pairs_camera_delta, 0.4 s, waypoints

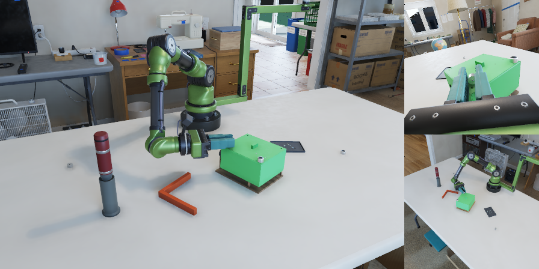R 83 19 1009, 99 -7 14, 16 43 -89, 17. Camera 581, 1 -90 -44

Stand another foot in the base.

position x=+0 y=+1 z=+0 rotation rx=+0.0 ry=-0.2 rz=+0.5 grip=+15
